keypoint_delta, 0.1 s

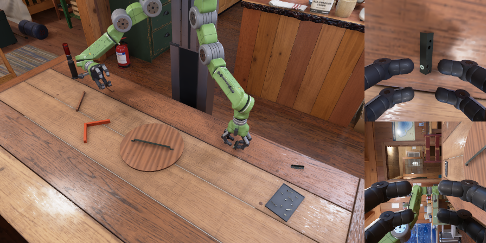R -380 726 1092, 66 2 -76, -1 100 1, 26, tips 18 -21 131, 18 21 130, -18 21 130, -18 -21 131. L 250 924 845, 1 100 0, 90 -1 -44, 24, tips 18 20 131, 18 -20 130, -18 -20 131, -18 20 131. Base. Camera 1710, 0 68 74, 100 0 0

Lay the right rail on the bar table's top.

R500500500500504500501495500t500501501i500500500m500500500r500500500 L497513491501499498493499502t500500500i500499500m500499500r500501500 B500500500
